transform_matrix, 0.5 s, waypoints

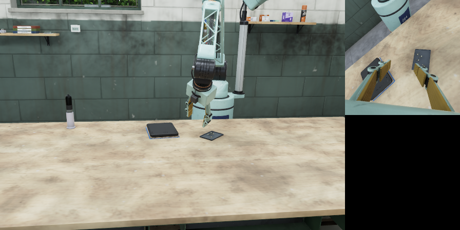R 485 -320 108, -53 16 -83, 74 55 -37, 90. Base. Camera 1873 -915 580, -91 30 -29, 31 95 2
matrix: -0.401 0.744 -0.535 0.485 0.817 0.554 0.159 -0.320 0.415 -0.373 -0.830 0.108; gripper: 0.090
base: 0.000 0.000 0.000

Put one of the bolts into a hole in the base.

matrix: -0.604 0.351 -0.715 0.515 0.390 0.913 0.119 -0.280 0.695 -0.207 -0.689 0.088
